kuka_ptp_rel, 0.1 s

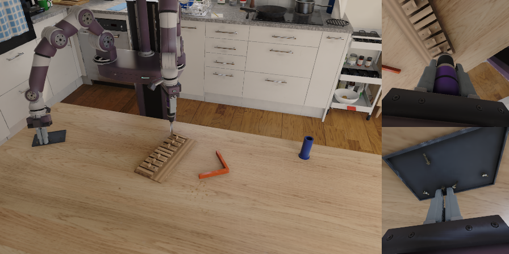R joints 25 34 65 50 41 23 -85, 500 -329 19, 31 14 -94, -40 91 0, 9. L joints 14 3 32 120 1 25 112, 331 255 184, 1 0 -100, -80 -60 0, 36. Torso joints 707. Base. Camera 1396 602 876, -79 -19 -58, -23 97 0

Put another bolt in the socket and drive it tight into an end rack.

R: GRIP(9.3)
L: GRIP(25.6)
